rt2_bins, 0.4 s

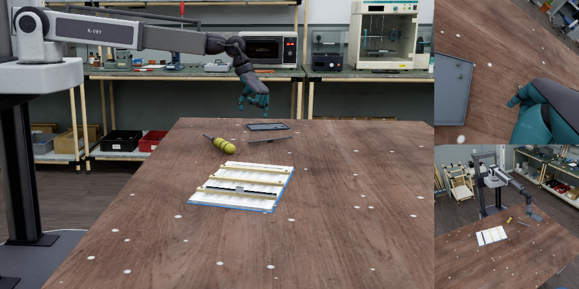R 777 52 844, -21 4 -98, 93 -30 -21, 46, tips 15 3 121, 15 92 121, 6 36 87, -8 31 78, -18 32 70. Base. Camera 788 -1597 1165, -8 96 -26, 100 8 0

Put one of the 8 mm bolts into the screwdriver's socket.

0 147 184 117 115 121 101 193 129 139 118 129 116 117 128 128 128 128 128 128 128 128 128 128 128 128
